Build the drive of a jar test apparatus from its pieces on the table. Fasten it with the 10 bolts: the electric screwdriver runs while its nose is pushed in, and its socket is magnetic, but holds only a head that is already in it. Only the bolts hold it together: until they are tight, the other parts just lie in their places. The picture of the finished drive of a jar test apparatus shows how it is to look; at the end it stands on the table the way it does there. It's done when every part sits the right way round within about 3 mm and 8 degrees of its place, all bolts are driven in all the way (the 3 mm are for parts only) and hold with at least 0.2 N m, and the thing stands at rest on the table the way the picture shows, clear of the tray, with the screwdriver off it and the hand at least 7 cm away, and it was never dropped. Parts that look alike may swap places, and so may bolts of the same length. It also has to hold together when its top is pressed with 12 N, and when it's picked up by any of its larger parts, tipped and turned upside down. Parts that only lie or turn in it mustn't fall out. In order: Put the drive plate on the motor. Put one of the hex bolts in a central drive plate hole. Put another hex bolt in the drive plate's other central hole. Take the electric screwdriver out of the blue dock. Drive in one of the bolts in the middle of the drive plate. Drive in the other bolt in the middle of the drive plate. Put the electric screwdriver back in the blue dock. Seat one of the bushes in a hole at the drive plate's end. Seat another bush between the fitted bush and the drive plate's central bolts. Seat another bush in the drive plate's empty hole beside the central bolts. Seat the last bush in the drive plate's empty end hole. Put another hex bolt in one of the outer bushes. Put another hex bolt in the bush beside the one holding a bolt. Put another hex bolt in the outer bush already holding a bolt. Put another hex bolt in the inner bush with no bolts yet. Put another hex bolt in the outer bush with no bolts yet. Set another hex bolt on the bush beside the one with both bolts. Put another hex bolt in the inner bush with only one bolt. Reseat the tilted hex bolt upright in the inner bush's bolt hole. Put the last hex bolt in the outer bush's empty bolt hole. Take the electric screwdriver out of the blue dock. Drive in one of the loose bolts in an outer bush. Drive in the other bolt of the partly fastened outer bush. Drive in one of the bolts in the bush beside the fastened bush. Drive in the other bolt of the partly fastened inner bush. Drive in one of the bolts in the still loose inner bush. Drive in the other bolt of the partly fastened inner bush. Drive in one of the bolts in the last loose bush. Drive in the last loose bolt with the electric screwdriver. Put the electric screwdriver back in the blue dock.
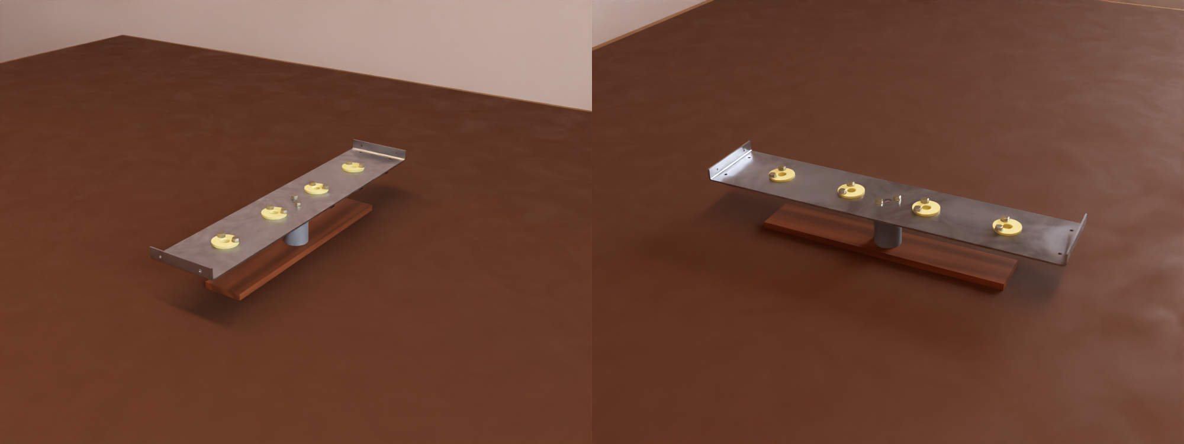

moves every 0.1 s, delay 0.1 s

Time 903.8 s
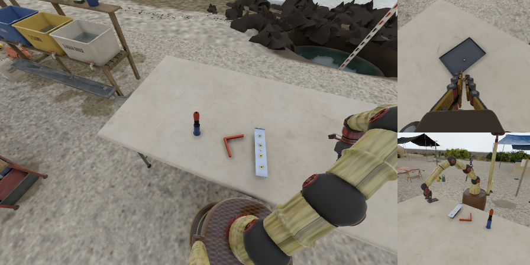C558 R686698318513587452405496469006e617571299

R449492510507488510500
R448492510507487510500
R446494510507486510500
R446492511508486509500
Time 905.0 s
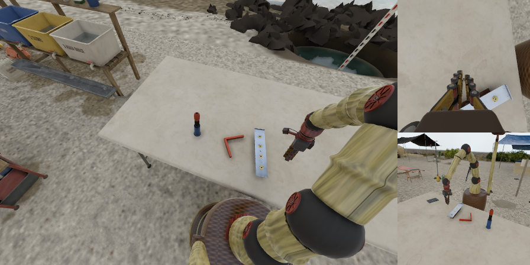C558 R620691333502599486446489416006e582542287

R456496509507487505500
R461498508507488504500
R467500507506490503500
R473502505505492503500
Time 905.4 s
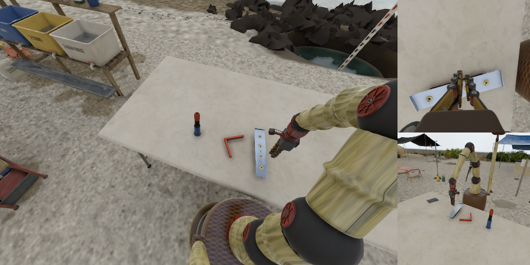C558 R601690337499600496463496407006e573538282

R481506503504494503500
R488509502503496502500
R494510501
R498507501
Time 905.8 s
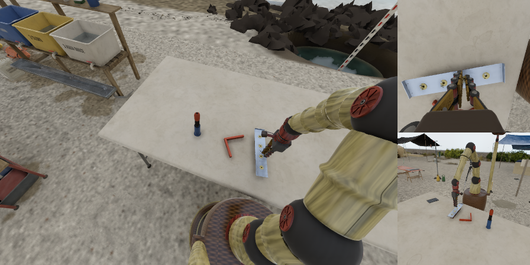C558 R594693338496600500470499405006e571538282

R500503500
hold
hold
hold
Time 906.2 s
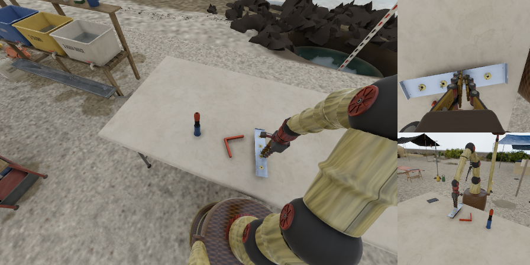C558 R594695339496600501470499405006e571539284

hold
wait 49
R499500499501500499500
R499502499502499499500
R499502499
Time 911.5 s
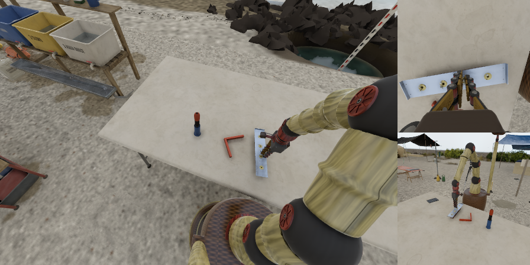C558 R594696339497600501470500405006e571539284

R500502500
R500501500
hold
R499500499
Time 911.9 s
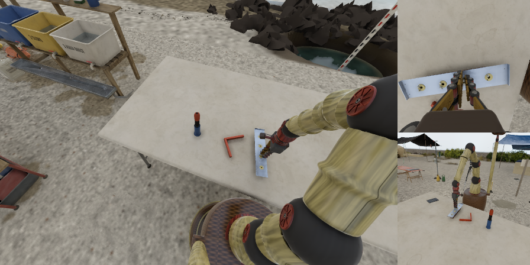C558 R594697339497600502471501404006e571540284

hold
R499500500501500501500
R499500500501500503500
R500501499502500506500
R502501498503500509500
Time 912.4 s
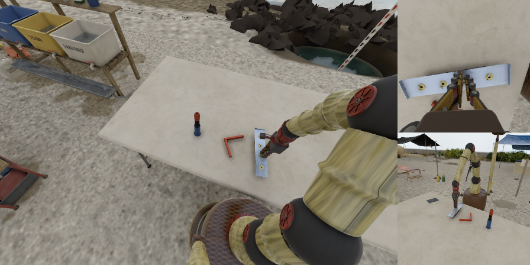C558 R594697339495600503471501404006e572540284

R502500498503500508500
hold
hold
hold
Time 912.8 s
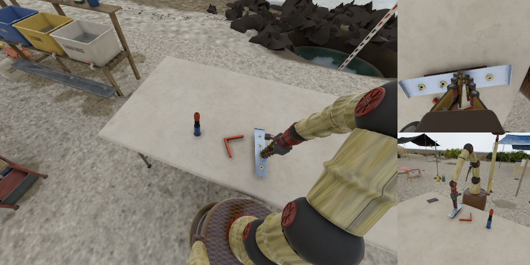C558 R594698339485599506471501404006e575541284

hold
hold
hold
R500498499500500500514
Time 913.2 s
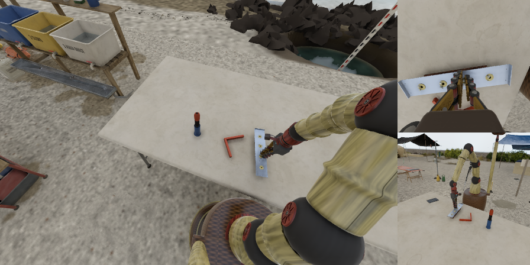C558 R594698339485599506471502404006e576541284

R500498499500500500504
hold
hold
hold
